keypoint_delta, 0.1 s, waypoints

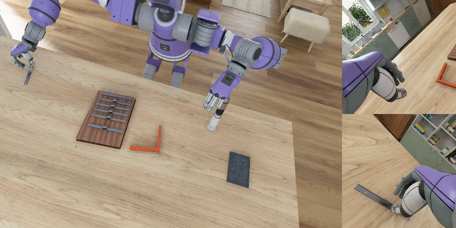R -631 860 858, 0 100 0, -99 0 -10, 22, tips 15 28 125, 24 65 126, 6 65 126, -10 40 66. L 223 609 493, -10 98 -14, 56 17 81, 15, tips 15 -32 125, 24 -62 126, 7 -62 125, -10 -40 66. Base. Camera 902, 11 81 58, 99 -13 0

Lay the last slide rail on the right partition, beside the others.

R501504496496500500505500501t500500500i500500500m500500500r500500500 L499499500503502503498500496t500500500i500500500r500500500 B500500500
